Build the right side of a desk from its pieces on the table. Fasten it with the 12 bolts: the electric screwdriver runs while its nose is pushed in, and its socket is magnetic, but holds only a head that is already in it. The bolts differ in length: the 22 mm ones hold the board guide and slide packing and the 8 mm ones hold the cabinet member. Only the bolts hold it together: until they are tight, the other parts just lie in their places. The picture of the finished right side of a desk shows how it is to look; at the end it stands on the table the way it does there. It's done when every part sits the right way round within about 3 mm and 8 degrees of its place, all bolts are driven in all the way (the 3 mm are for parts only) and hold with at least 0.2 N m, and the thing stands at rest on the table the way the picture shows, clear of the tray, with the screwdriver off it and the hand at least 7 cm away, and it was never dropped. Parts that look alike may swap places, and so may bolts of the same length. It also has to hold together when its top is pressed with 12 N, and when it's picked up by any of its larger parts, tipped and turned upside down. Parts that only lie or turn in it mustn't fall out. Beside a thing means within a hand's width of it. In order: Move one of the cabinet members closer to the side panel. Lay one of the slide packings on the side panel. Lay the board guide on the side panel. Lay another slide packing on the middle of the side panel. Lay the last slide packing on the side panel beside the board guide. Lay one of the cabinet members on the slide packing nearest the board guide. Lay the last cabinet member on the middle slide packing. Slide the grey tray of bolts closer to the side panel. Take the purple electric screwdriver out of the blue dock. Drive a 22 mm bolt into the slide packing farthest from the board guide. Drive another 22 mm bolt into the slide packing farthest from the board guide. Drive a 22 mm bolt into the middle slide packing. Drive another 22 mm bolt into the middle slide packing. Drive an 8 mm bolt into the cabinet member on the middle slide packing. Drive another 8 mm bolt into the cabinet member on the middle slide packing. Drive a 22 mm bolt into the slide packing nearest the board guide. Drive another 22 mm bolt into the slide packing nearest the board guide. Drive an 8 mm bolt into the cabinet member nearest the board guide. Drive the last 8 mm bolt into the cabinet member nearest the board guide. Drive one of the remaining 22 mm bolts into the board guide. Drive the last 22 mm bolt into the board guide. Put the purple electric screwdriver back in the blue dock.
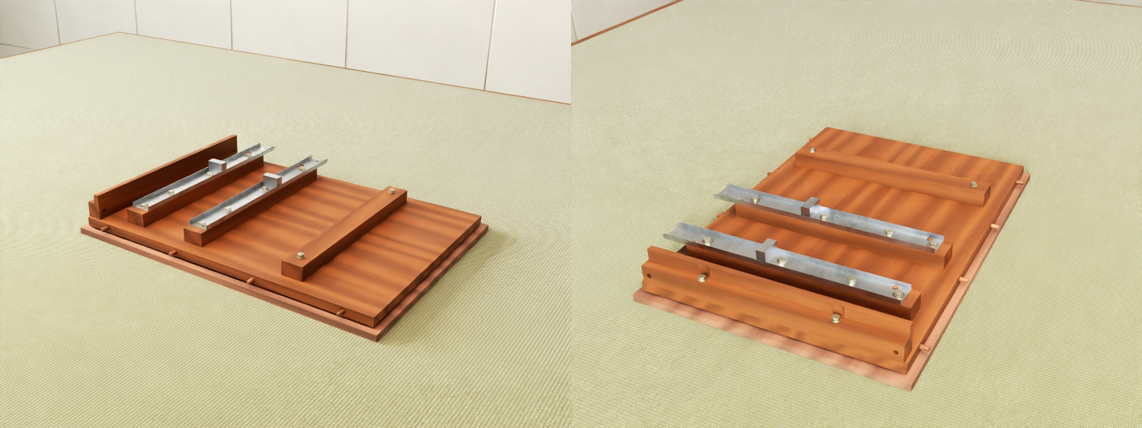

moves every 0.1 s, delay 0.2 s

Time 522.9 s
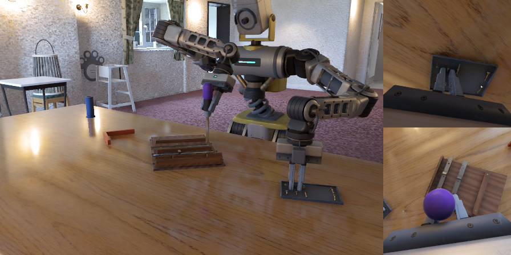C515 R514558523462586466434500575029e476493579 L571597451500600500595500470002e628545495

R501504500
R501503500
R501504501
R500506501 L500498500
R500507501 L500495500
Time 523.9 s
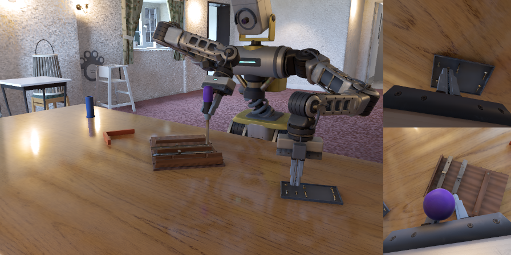C515 R514561523461585466434500575029e477494579 L570592453496600503597504474002e630543494

L476490536519480516500
R500505501 L475491539522479516500
L475491540524479515500
R500505500 L474491541526480514500
L472491542528481513500e511511509
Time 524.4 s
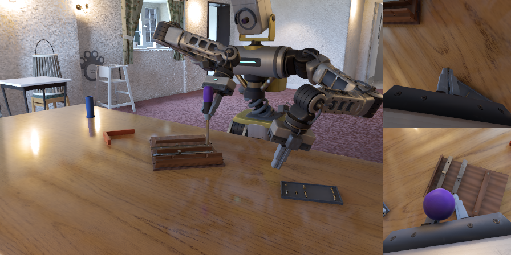C515 R514561523461585465434500575029e477494579 L558586471465589528594532514002e636548498

L470492543529483512500
R500505501 L470493544530485511500
L471492544531487510500
R500506500 L471490544531488509500
L473491541530490507500
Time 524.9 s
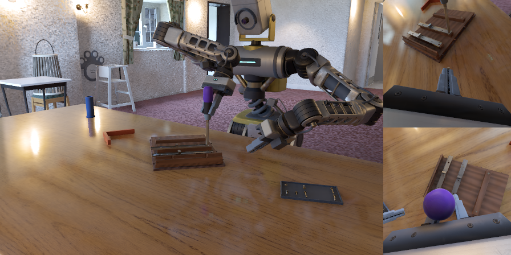C515 R514561523461585465434500575029e477495578 L543582495435556551574530560002e640556504

R500506501 L476493536528493506500
L482494527521495505500
L488494518514497504500
L494495509508499502500
R500506500 L498496504504500501500
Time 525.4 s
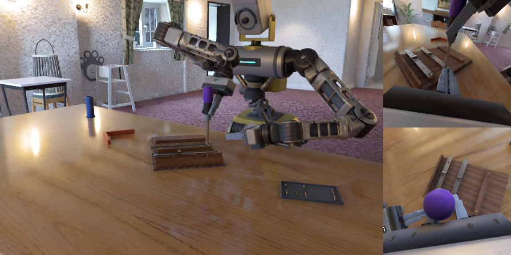C515 R514561523461585465434500575029e477495578 L530577514422520559561503579002e638567511

hold
R499506500 L501499499
hold
hold
hold
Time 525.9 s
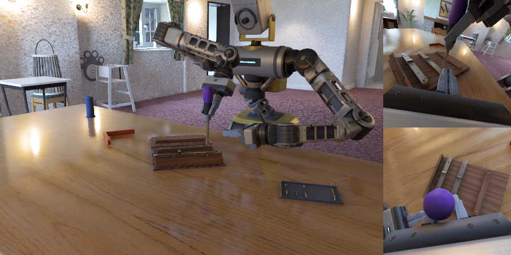C515 R514561523461586466434500575029e476495578 L529576515421515560561500579002e638568512

R501505500
hold
hold
R500506500
hold
